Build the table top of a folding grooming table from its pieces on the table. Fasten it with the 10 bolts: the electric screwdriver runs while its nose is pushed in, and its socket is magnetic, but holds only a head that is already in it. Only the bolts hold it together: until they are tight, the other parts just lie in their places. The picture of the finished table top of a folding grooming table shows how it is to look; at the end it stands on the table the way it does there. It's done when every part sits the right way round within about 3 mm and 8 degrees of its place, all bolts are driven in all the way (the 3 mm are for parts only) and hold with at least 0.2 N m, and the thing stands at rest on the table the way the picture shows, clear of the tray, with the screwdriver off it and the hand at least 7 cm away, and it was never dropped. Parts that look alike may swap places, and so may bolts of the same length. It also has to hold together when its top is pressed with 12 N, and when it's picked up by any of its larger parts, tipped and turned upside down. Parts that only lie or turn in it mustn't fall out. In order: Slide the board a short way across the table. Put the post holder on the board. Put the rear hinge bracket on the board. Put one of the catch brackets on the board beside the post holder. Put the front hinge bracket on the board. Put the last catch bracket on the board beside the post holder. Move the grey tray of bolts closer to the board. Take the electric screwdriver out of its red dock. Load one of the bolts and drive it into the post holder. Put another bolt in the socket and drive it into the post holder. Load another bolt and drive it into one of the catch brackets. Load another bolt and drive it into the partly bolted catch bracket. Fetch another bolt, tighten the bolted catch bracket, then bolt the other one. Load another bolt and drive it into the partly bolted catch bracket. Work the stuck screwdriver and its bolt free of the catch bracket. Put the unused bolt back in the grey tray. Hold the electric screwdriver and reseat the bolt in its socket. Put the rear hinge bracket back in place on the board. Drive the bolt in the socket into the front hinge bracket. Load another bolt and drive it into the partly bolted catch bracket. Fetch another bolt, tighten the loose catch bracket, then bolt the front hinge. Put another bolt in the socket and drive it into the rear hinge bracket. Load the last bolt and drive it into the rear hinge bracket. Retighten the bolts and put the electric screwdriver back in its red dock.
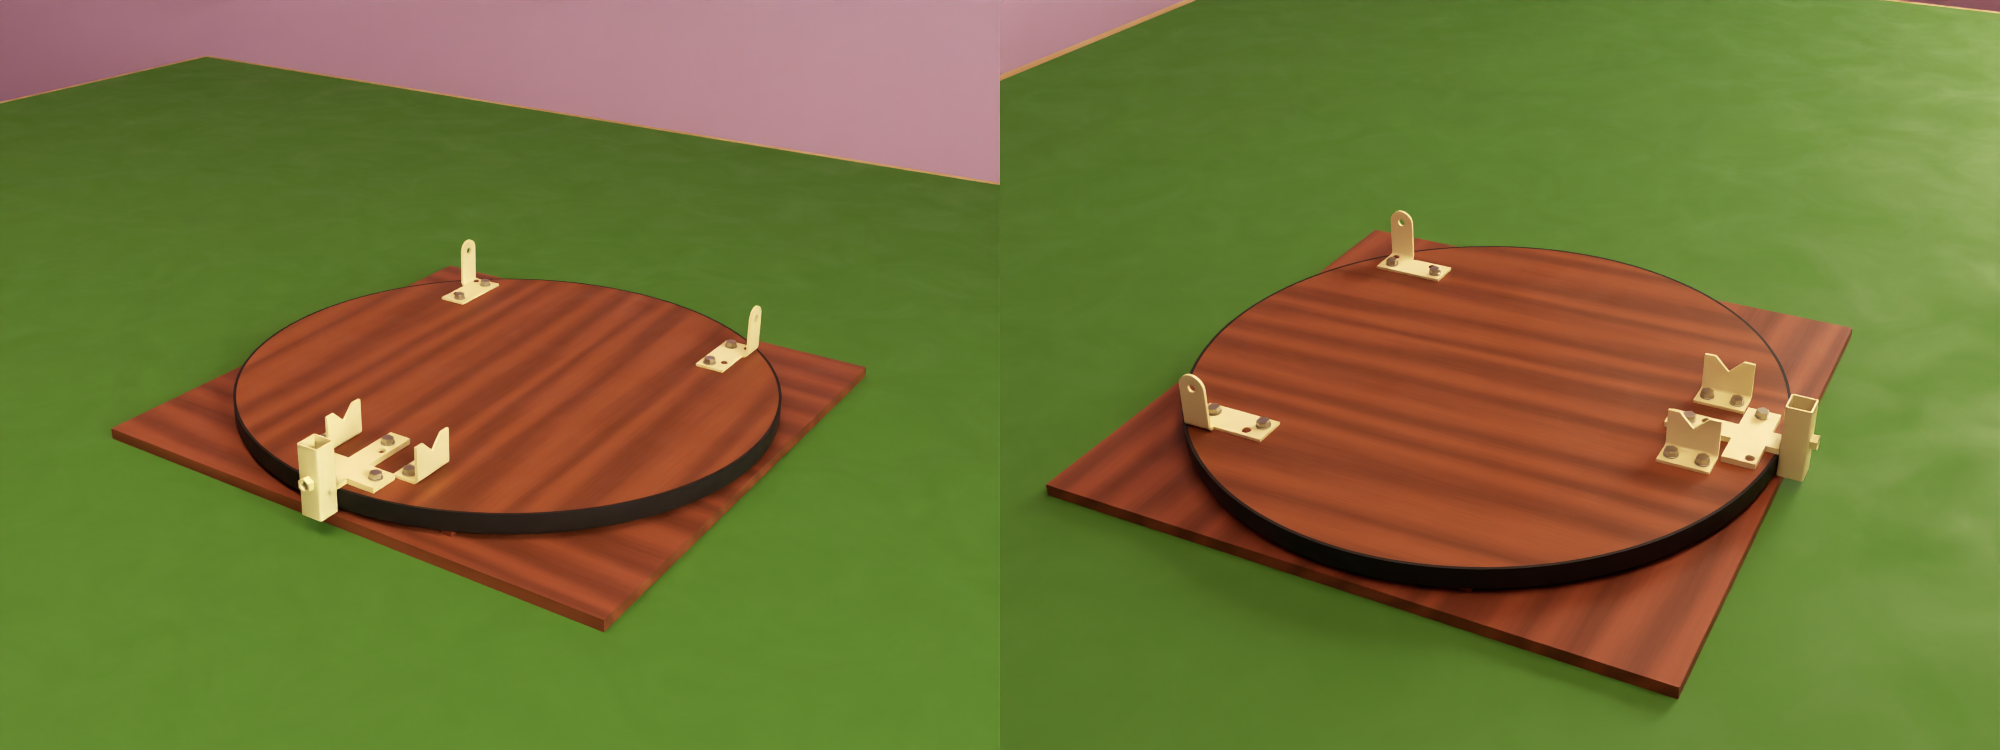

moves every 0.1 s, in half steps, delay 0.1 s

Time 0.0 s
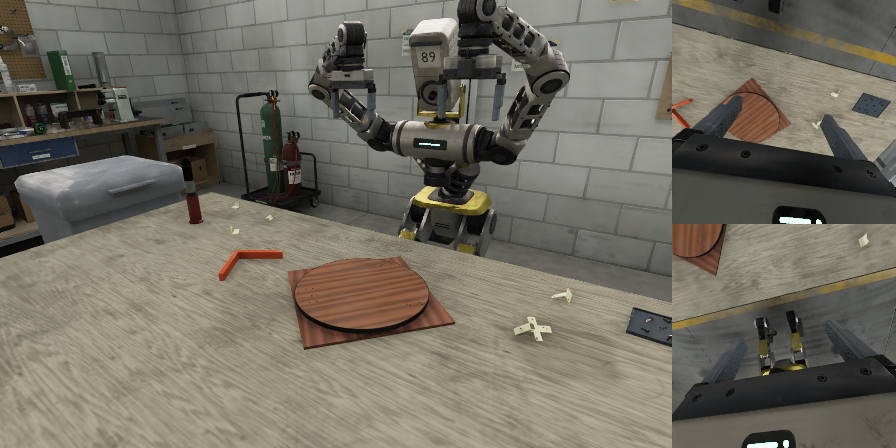C522 R511538545500600500420500561110e490516605 L573532479499600500580500440110e629510510

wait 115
R500498500 L500498500
R500488500e500488500 L500488500e500488500
R500474500e500472500 L500474500e500472500
R500460500e498458501 L500460500e502458499
R500450500e498450501 L500450500e502448499
R500442500e498440501 L500442500e502440499
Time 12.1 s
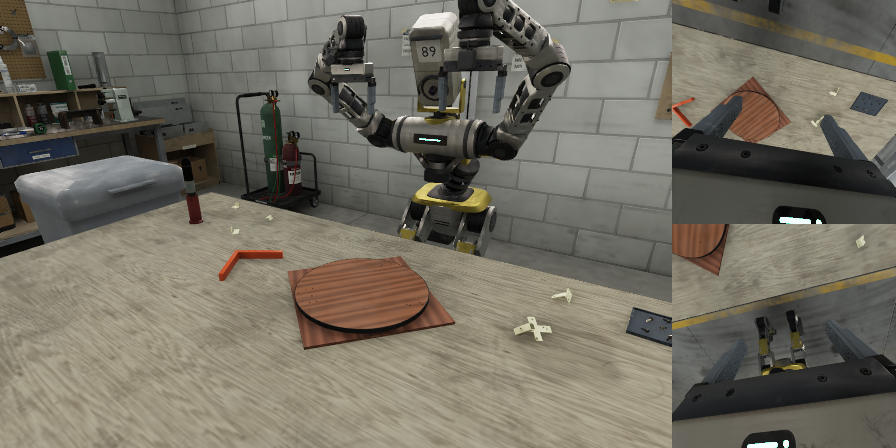C522 R511532545500600500420500561110e490511605 L573527479499600500580500440110e629505511

R500436500e497434500 L500436500e503434498
R500434500e494430499 L500434500e505428494
R500434500e487426499 L499434498e509424491
R500440500e483428500 L499438498e512424486
R500448500e479434498 L497446500e515428479
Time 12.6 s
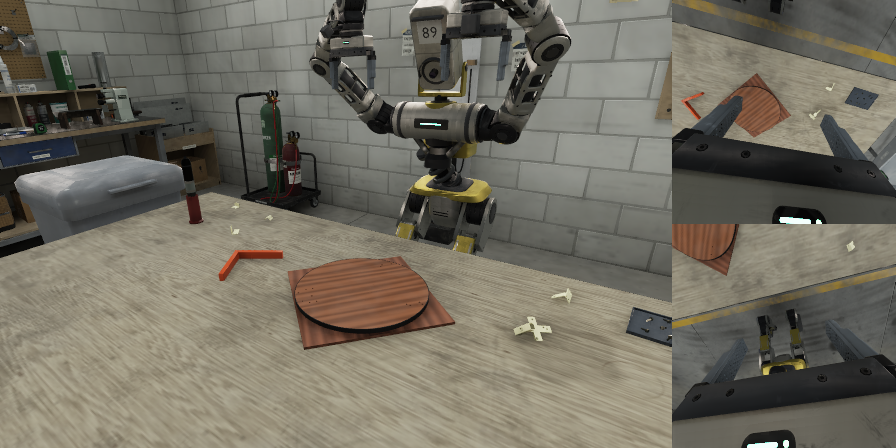C522 R511515545500600499421501561110e493496606 L573510479499600499580501440110e627491513

R502460499e475444496 L497458500e518438474
R500472497e474456494 L499472498e518450474
R499486498e476472498 L499486498e518466477
hold
hold
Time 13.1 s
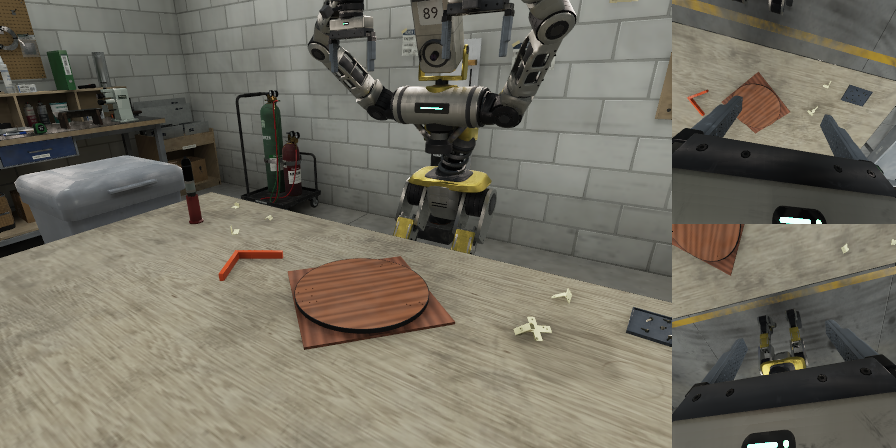C522 R511506545500600500420500561110e491485605 L573500480499600500580500440110e628480511

hold
hold
hold
hold
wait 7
R502500499 L502500499 B500500504
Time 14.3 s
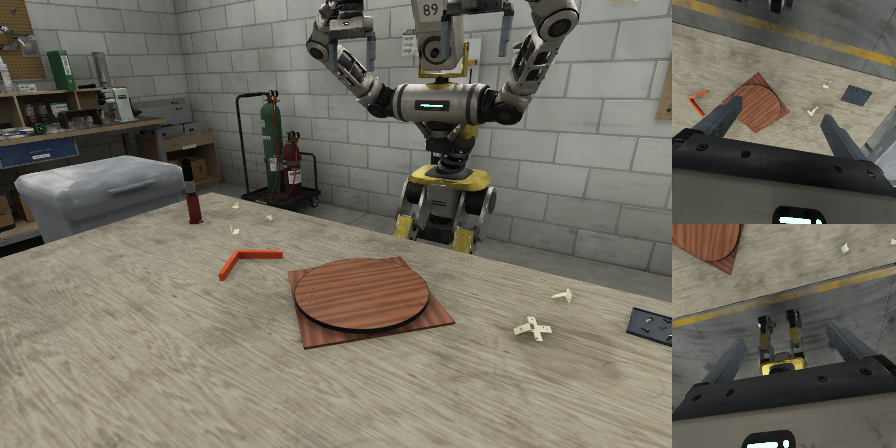C522 R511506545500600500420500561110e490485606 L573500480499600500580500440110e629479511

R505500494500498500500 L510500497500498500500 B500500515
R514500482500494500500 L529500496500494500500 B500500530
R525500470500490500500 L548500495500490500500e544496500 B500500545
R531500468500488500500 L556500496500488500500 B500500557
R530500470500488500500 L553500498500488500500e546498509 B500500566
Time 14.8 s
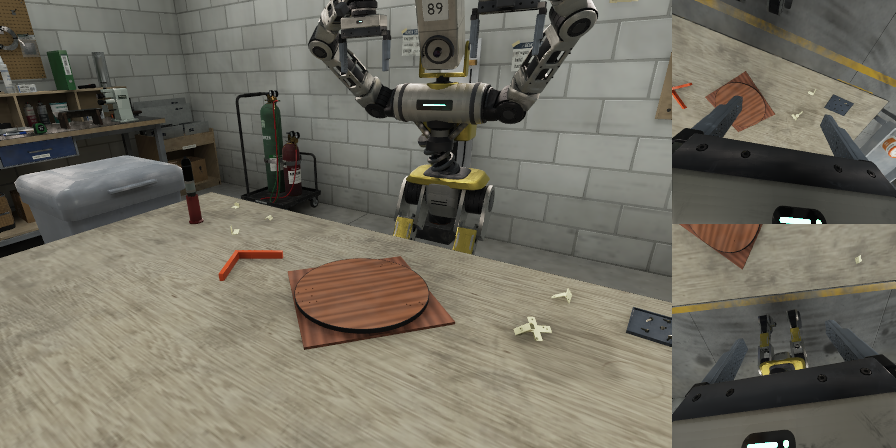C522 R522506533501600500412501548110e493484594 L592500478500600500588500453110e641479514

R526500478500490500500 L544500503500490500500 B500500570
R519500486500492500500 L528498504500492500500 B500500571
L512498503 B500500568
R498500501 L498500501 B500500560
R488500507498504501500 L484500495500504500500 B500500549
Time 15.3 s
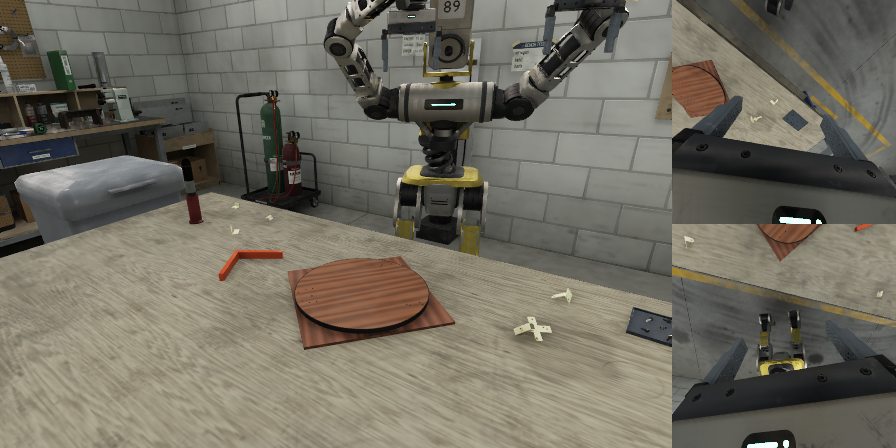C522 R548506514500600500401500517110e504484564 L633500484499600499599500483110e670479533

R475500510500508500500 L467500489500508500500 B500500536
R463500514500512500500 L457500485502510499500 B500500521
R459500518500512500500 L447500482502512499500 B503500507
R460500519500512500500 L447500482500512500500 B514500500
R469500512500510500500 L458500486500510500500 B530500498
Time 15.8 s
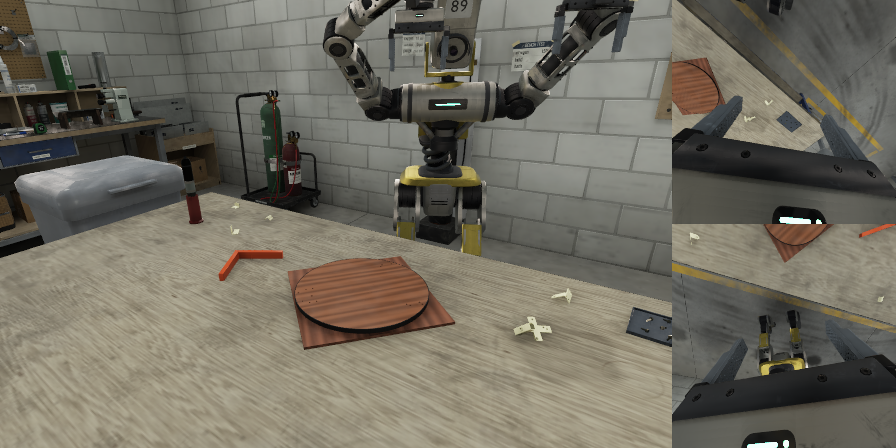C522 R549506513500600500401500516110e503484557 L633500484500600500599500484110e671479538

R484502502 L476502488500506500500 B544500499
R493502498502502499500 B553500500
B556500500
L500500500 B552500499
B543500499
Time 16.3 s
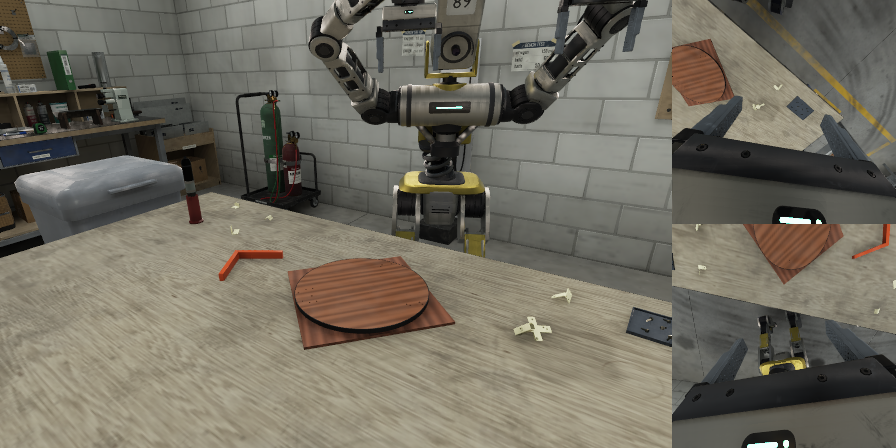C522 R540506490501600500402501520110e495485538 L624500457500600500598500480110e662478513

B529500500
B513500500
R498498507 L496496505500502500500 B501500491
R487498512498506501500e489496513 L480496500500506500500 B498500474
R467500519500510500500 L456500490500510500500 B499500456
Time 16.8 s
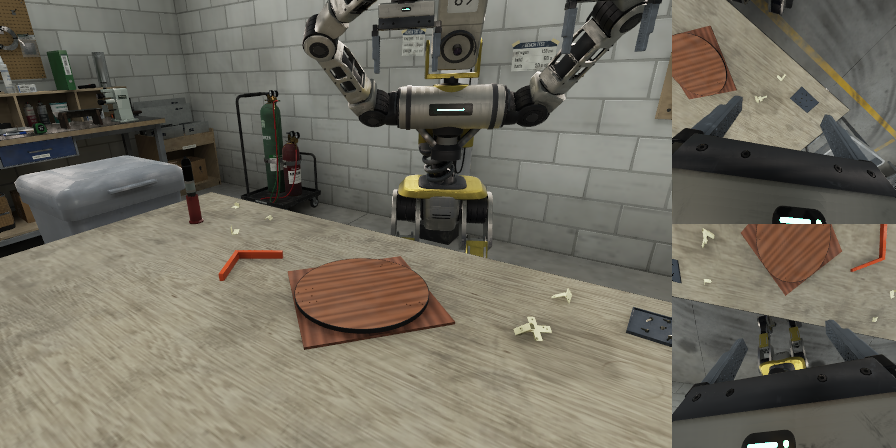C522 R536506481500600500403500522110e492485525 L619500446499600500597501477110e658478499

R457502522500514500500e470498534 L439502485500512500500 B500500444
R462500523500512500500 L444502491499512498500 B500500441
R481496519500506500500 L470498500 B501500446
R502498503 L500498500498500501500 B501500459
R519500481500494500500 L529502496501494502500 B500500478
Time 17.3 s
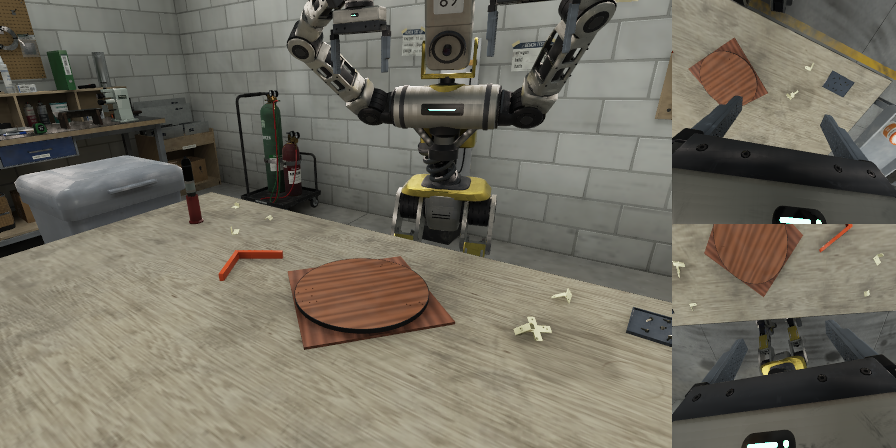C522 R513506499500600500413500549110e480485552 L582500443500600500587500451110e632479485

R532500469500488500500 L555502497501488502500
R536500468500486500500 L563500501500488500500
R527500476500490500500 L546500501500490500500
R511502487 L520498500500494500500
R502502496 L506498501
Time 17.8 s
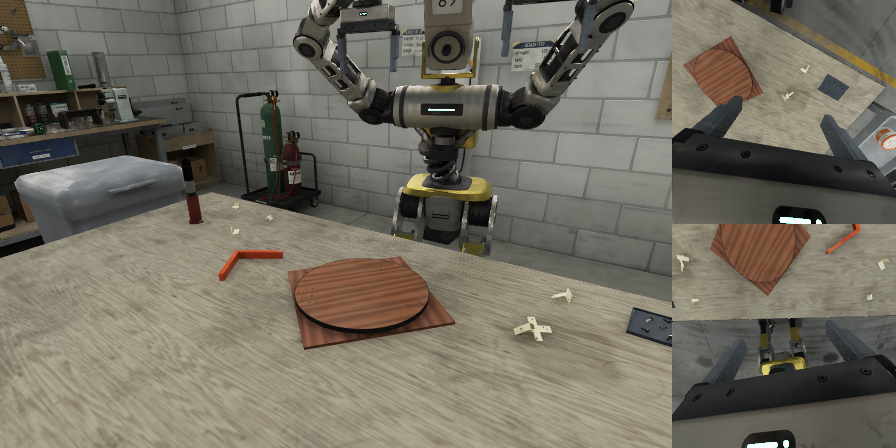C522 R518506494501600500410501543110e484484549 L591500442499600500590501457110e640479484

R502500499 L503500500
hold
hold
hold
hold
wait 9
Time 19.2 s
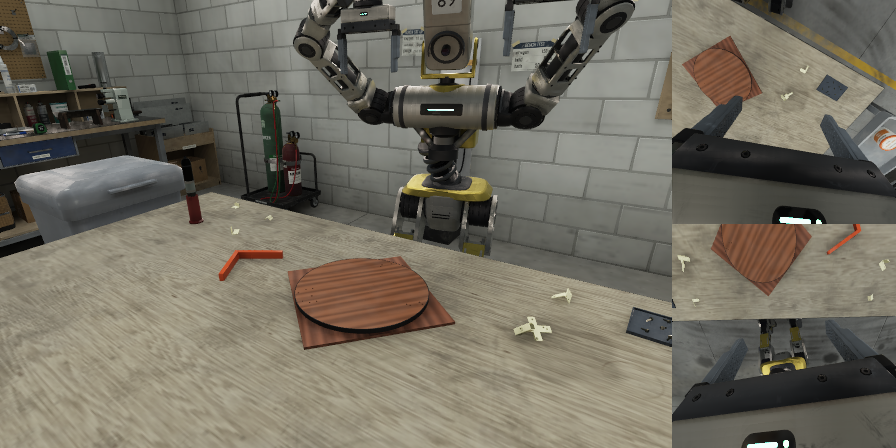C522 R518506494501600500410501543110e485484549 L592500442499600500590500457110e640479484

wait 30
R498506497499504498496 L499506498500500500495
R493516490496510498500e497496512 L493518498498500501500
R485532479493520498489 L482538493498500501487
R476548468491530494500e478512514 L475560489497500502500
R471564457487540489486 L467576485495502504484
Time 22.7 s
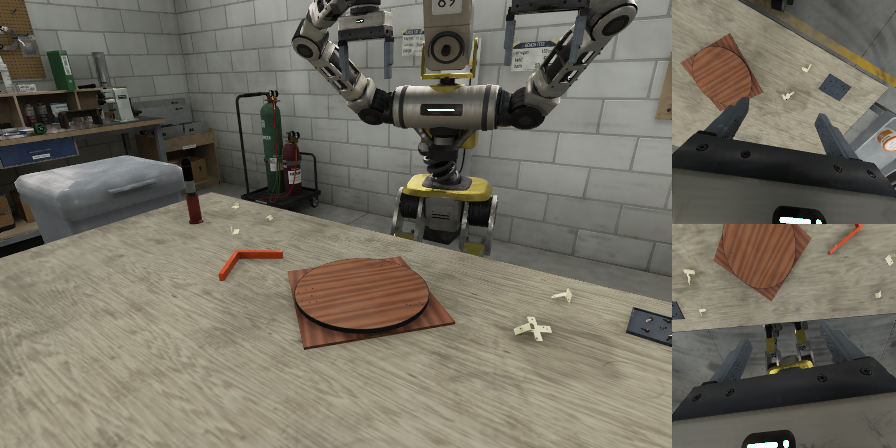C522 R516511491502600496415504552095e484484551 L589506441499600499590501457093e641480483

R467570452485548489500 L461584484495502504500
R465574452483550487487 L459588485494502502485
R463574450484550485500 L460592482492502503500e496520481
R464576447485550483486 L460592482494502505485
R468576446486548481500 L459592485495502504500
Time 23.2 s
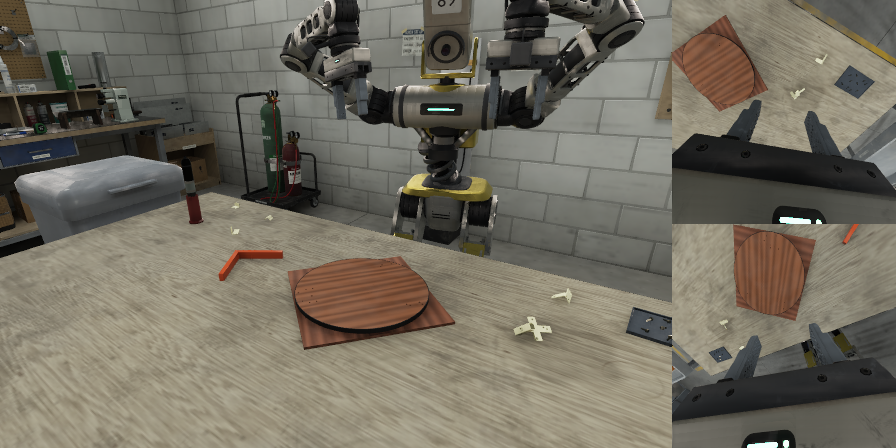C522 R507530478509598480447522582055e475492553 L579529437496600493590500456048e643486478

R469576448487548479487e478534504 L458594486495502504484
R467574452487548479500 L457592485494502505500
R466574453488548477486 L458592483494502505485e473526480
R464576454488546474500 L461592481492502503500
R461576454488546474487 L463592480494502502491
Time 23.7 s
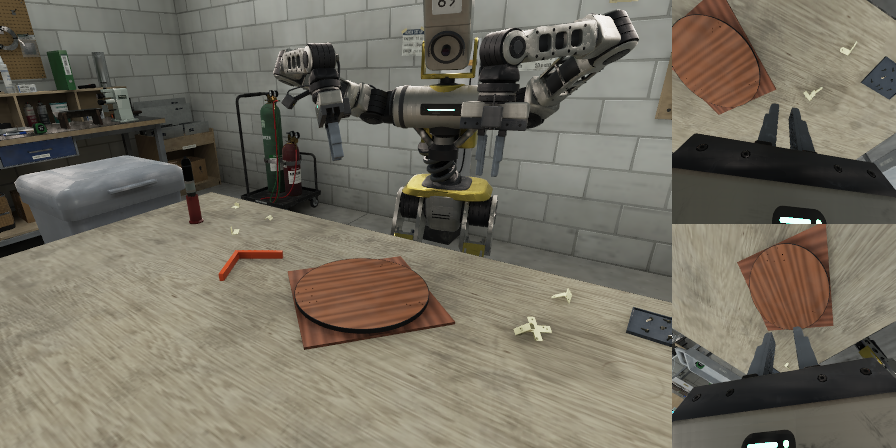C522 R498551465516592464493537593027e469502553 L568555433493599489589501454016e637494471

R463574453490546473500 L464590482495502504500
R465572452490544470493 L463590483494502505495
R466572450490542470500e492540486 L461592484494502505500e458536483
R465574449492542469495 L458592483492502503500e457548482
R466574446492542466500 L457590482492502503500
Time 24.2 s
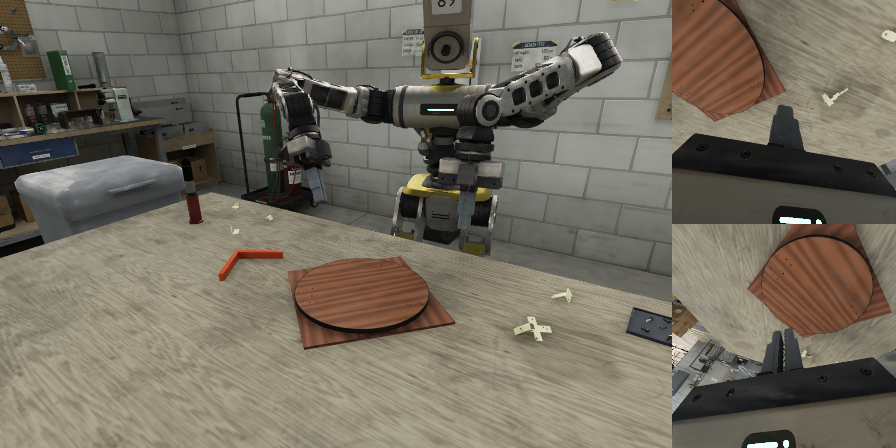C522 R489571452521583449541540582000e465514551 L558579428490598483588501452000e628504466

R466576446492540466500 L458592483495500504500
R466574446493540463500 L458590486495500504500
R466572446493538460500 L463580487494502502500
R467574445493536460500 L472564488494502502500
R467570448495534462500 L481542491
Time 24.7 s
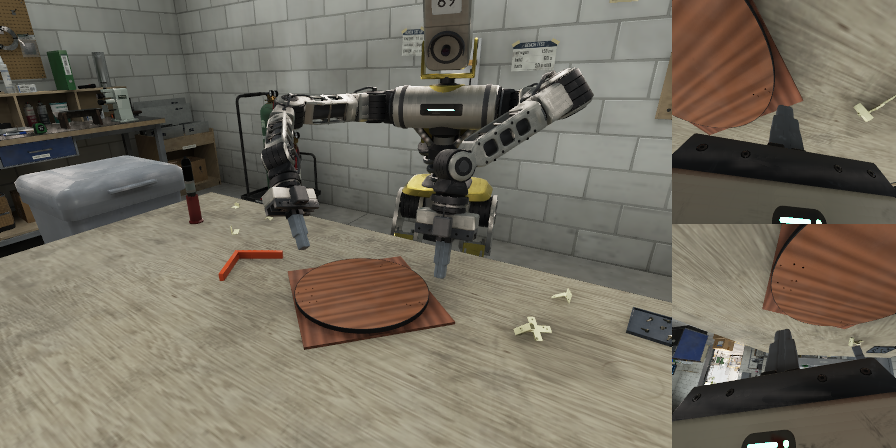C522 R479591438527572436578523558000e466531544 L547602424488597479587500451000e615519463

R469564454496530464500 L492522496497500502500
R472552466496524471500 L498508497
R482538479497518480500
R491522487496510488500
hold
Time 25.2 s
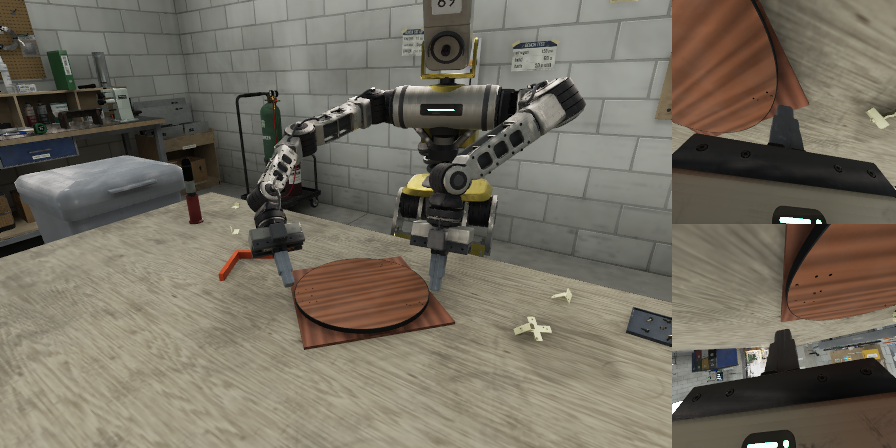C522 R472605429529562427593501538000e474549535 L545607423487596477587500451000e612523463

hold
R500498500500500500500
hold
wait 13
L498502501
R499504498 L498506501
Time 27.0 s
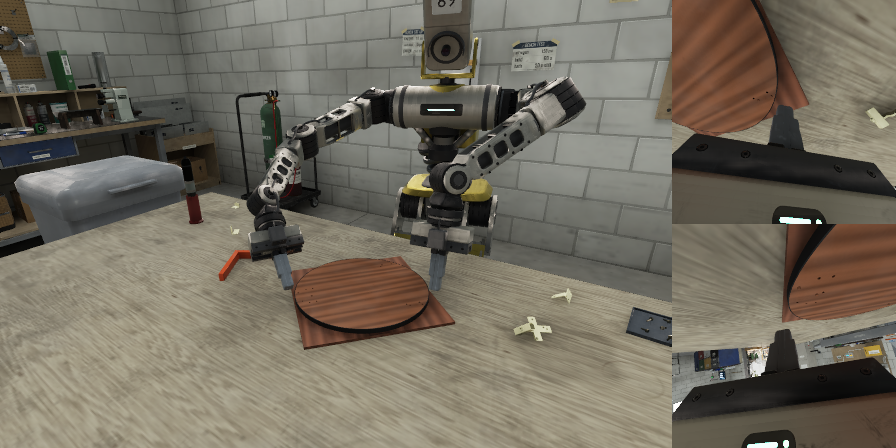C522 R472606428529561427593500537000e475551535 L545607423487596477587500451000e612523463

R498512497 L500512500
R499520496 L503520498
R500524497 L502526496
R502530499 L499528496
R500530497 L498528497
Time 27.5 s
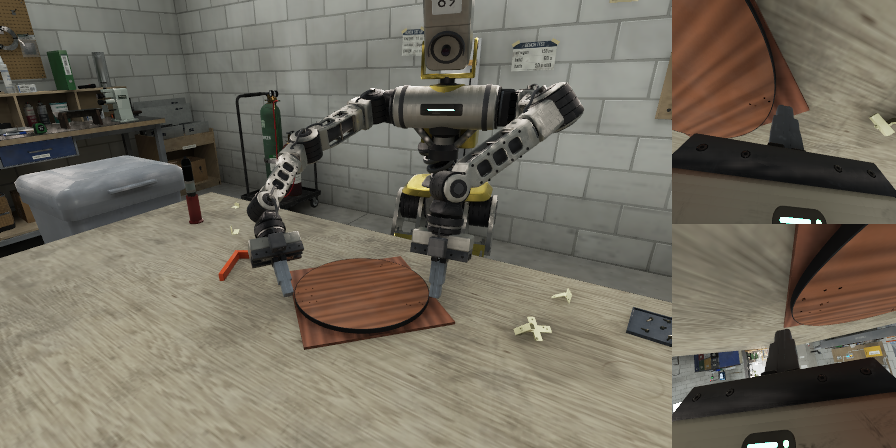C522 R472610428529561427593500537000e477554533 L545611423487596477587500451000e612526463

R502528499 L499528498
R503524500 L500524500e499524498
R503516500e508506497 L497518502
R504510502 L496510505e502516499
R503502508501500502500 L494504509502500499500
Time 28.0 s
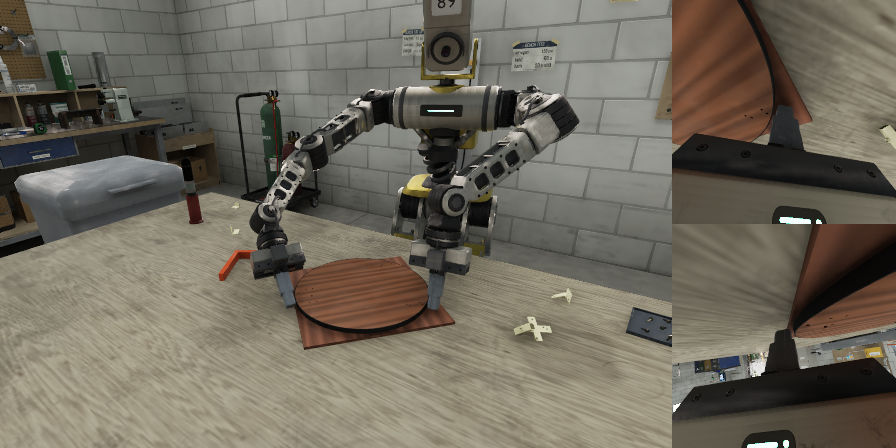C522 R472616427529561427593500537000e481558531 L544617423487596477587500451000e610531463

R502504516504500502500 L498504514
R501498519507500502500 L497498520503500498500
R502500526508500504500 L500500527506500498500
R503500535511500505500 L497502540506500498500
R505502544512500503500 L497502547508502497500
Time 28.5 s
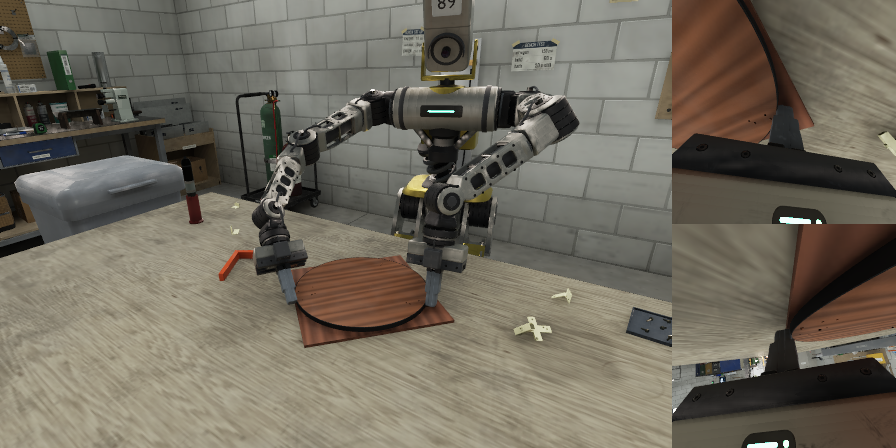C522 R473617432527566430593501537000e476555535 L544618427489597480588500452000e610532463

R504502549515498504500 L498504551509502496500
R504504554516498505500 L497504554512500496500
R504504554516498505500 L497504557512500496500
R504504554516498505500 L496504560511502495500
R506504555516498505500 L496504560511502495500
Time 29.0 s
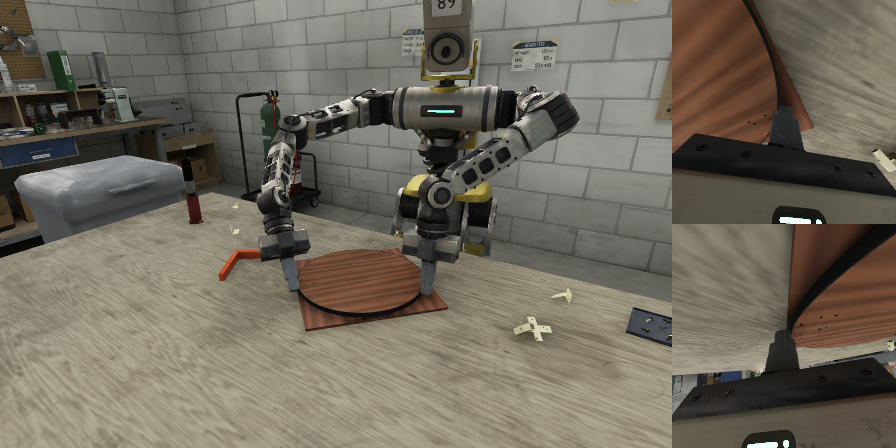C522 R473617445523575439593501537000e467546543 L545618439493599487588500452000e610530463

R506504555516498505500 L496504560512502496500
R506506555518498504500 L496504560512502496500
R507506554518500504500 L498504561512502496500
R506506555518500504500 L495504561510500497500
R506506552518498504500 L494504556510500497500
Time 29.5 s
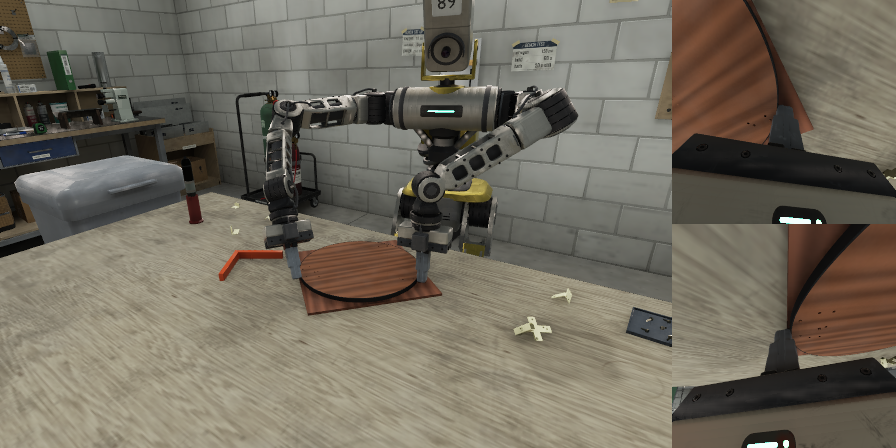C522 R473617458518584449593501536000e463536548 L545618453497600494588500452000e609528463

R505504544514498502500 L494504549509502496500
R504504532511498502500e493496515 L495504541508502497500
R501504519 L497504527
R499500508 L501500514
R497490502 L502488506
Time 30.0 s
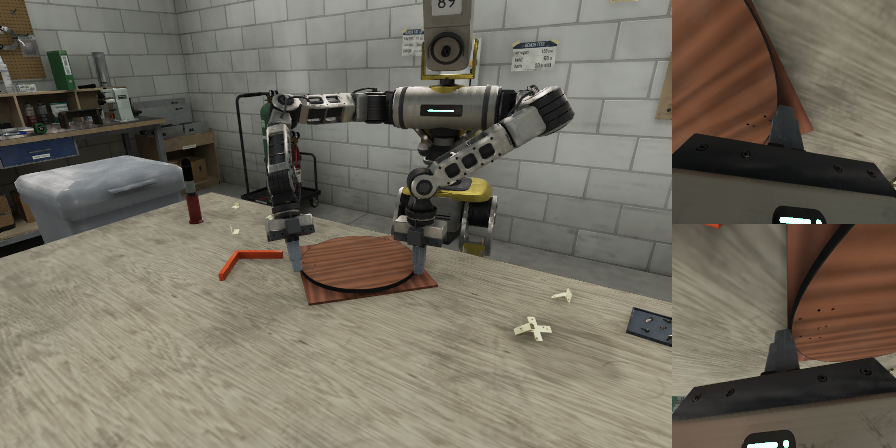C522 R473617466516589456593501536000e462532552 L545618461500600498588499452000e608527464

R494472499 L504472502
R495452496 L502454499
R498442497 L502444499e511462502
R498440497 L499438498
R498444497 L497444500
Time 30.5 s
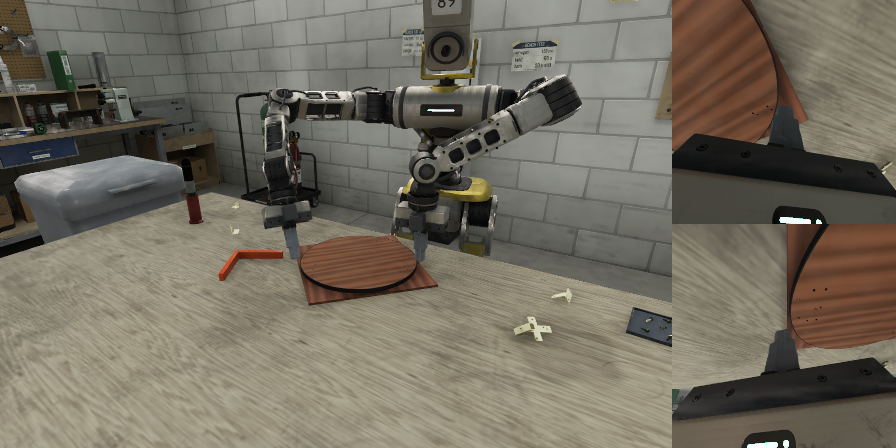C522 R472606466517589457593500537000e461528555 L546608461499600499587500451000e610522464

R500460500 L500460500
R501476502 L500476500
R500490500 L500488500
L500498500
hold
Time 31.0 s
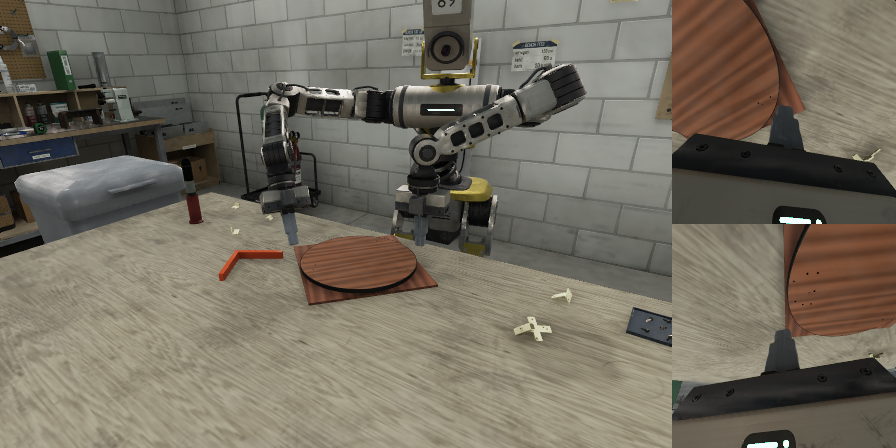C522 R472599466517589457593500537000e461524557 L545600461500600499587500451000e612517464

hold
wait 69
L502500499500500500514
L507502490498496501506
L515504477494490502510
L527504456487480502500
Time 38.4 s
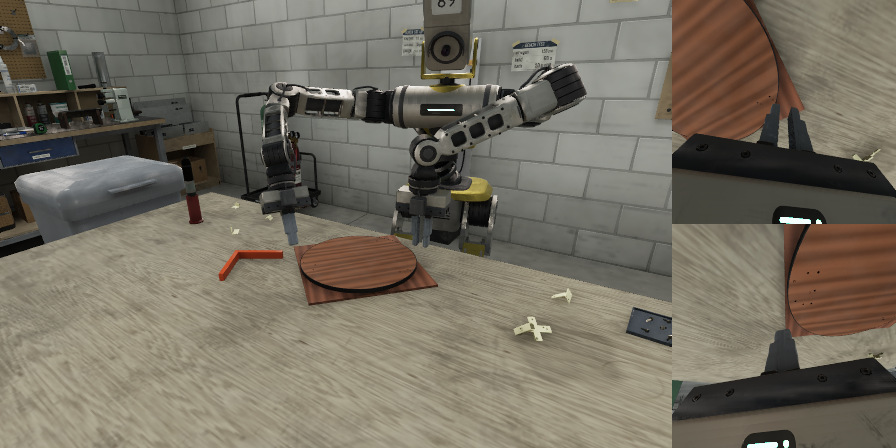C522 R472599466517589457593500537000e461524556 L546600461499600499588500452014e613517464

L538504440480472503510
L550504426475466506500
L557506419474462509508
L560508416473460510500e551502492
L559508418471460511507e556518492
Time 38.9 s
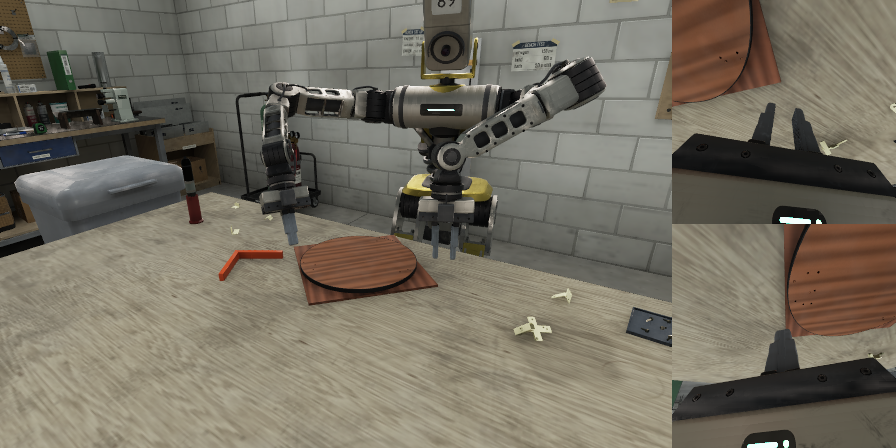C522 R472599466517589457593500537000e461524557 L557602444498598481597498477025e622514463

L560508416472462513500e563534491
L562506415472462516500
L561506414471464518500e560530498
L559506415473466520500e559538499
L557506419475466520500
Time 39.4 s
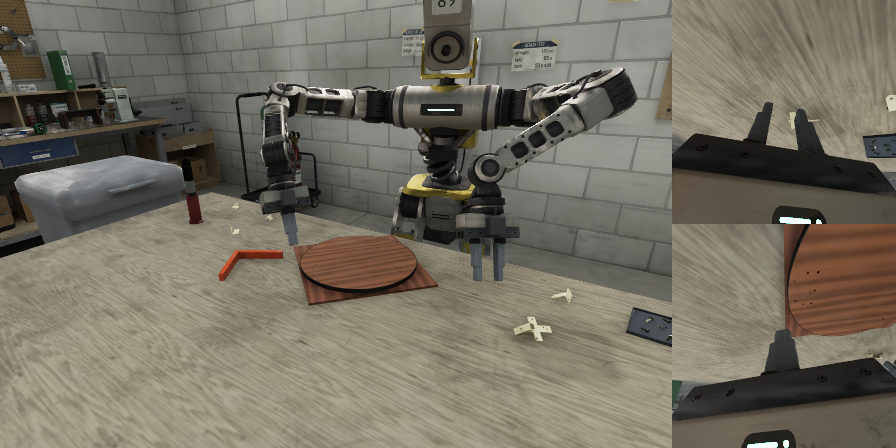C522 R472599466517589457593500537000e461524556 L573603421496589455599510512032e638521461

L549504427477470519505
L536502447482480516500
L522502466487486509497
L511500485494492505500
L504500495
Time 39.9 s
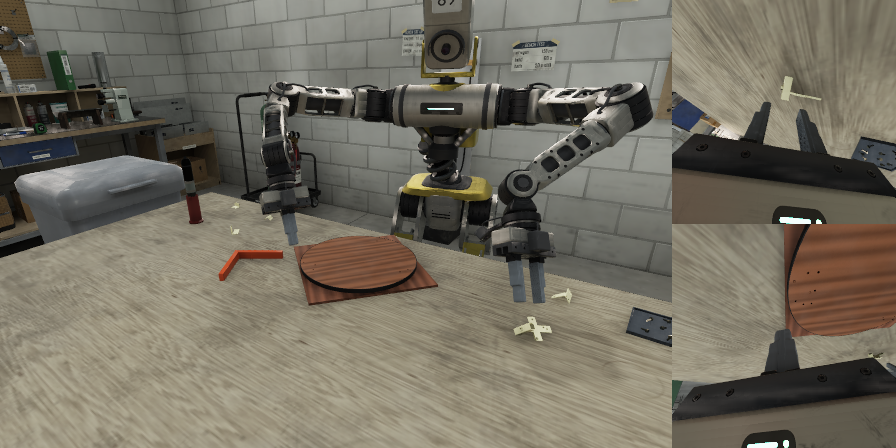C522 R472599466517589457593500537000e461523556 L584604405495579439591529531034e646527462

hold
hold
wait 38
L500500500500500500503
L499506496
L499512491497500500491
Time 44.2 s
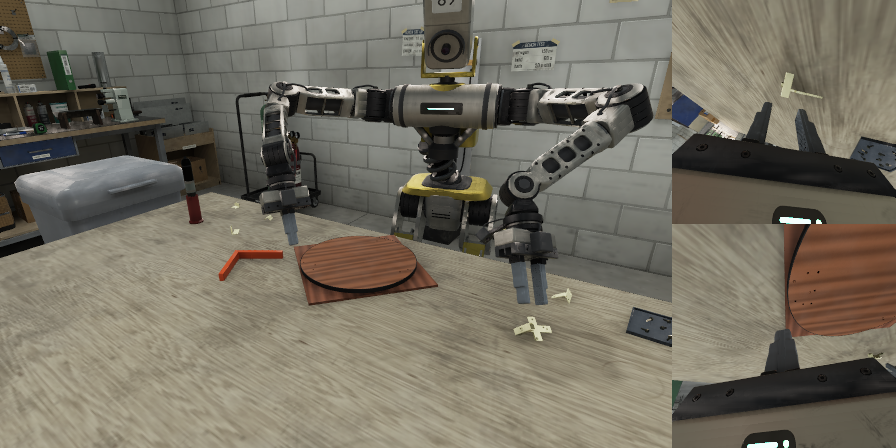C522 R472599466517589457593500537000e461523556 L585604404496579438590530532037e647528462

L497522485497502500500
L496530478497502500495
L497532475
L498530477497500500496
L498522484
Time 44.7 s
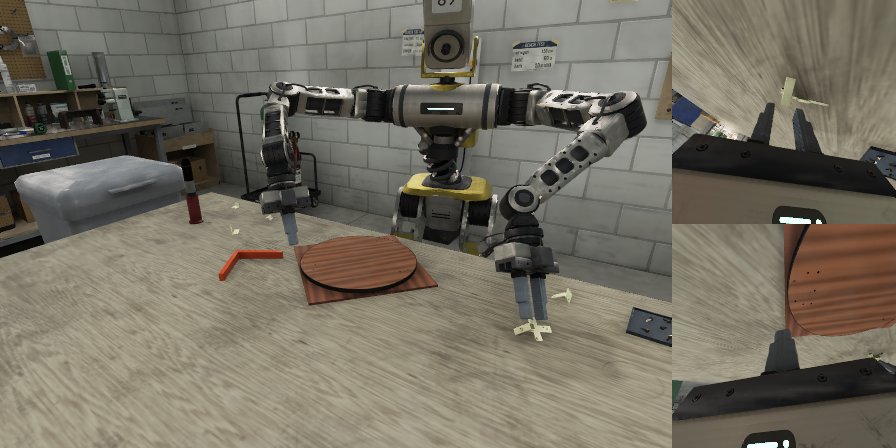C522 R472599466517589457593500537000e461523556 L584611399496578437590530531027e643532461

L500514493
hold
hold
L500500500500500500486
hold
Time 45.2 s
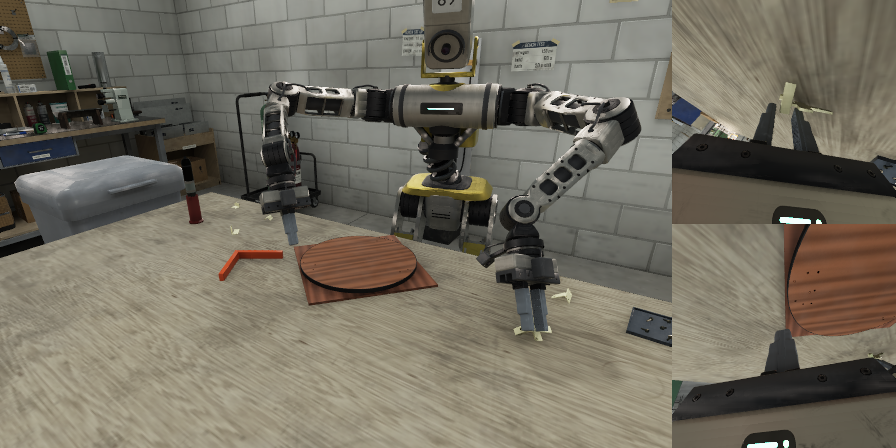C522 R472599466517589457593500537000e461523556 L584614397496577436590530530023e641534461

hold
L500500500500500500494
L500500500500500500494
L499500498500500500494
hold
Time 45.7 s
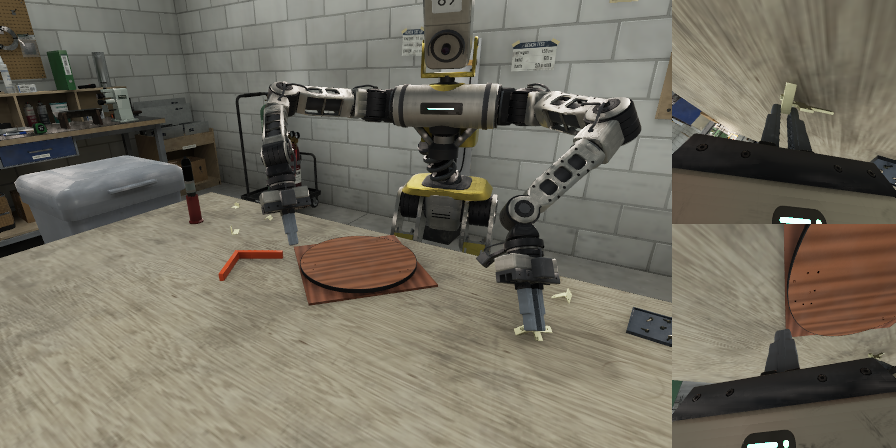C522 R472599466517589457593500537000e461523556 L584614397496577436590530530011e641534460

L500496500
L500486500
L502472499
L500458500
L500454500
